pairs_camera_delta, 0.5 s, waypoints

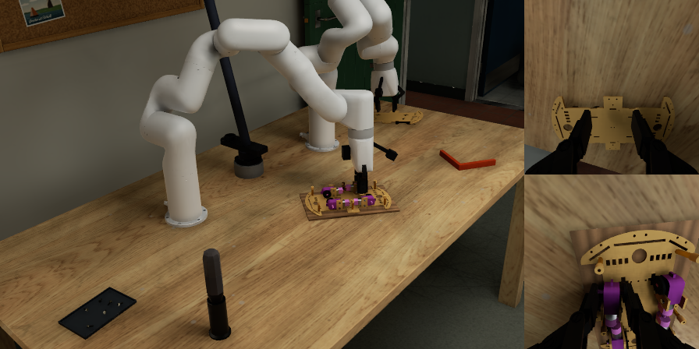R 301 24 1684, 7 93 36, 2 36 -93, 36. L 487 -269 2172, 15 91 39, -89 -5 45, 54. Camera 815, -6 -90 -44

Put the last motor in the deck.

R: position x=+2 y=+1 z=-2 rotation rx=+1.4 ry=-0.9 rz=-1.7 grip=-35 | L: position x=+0 y=+0 z=+0
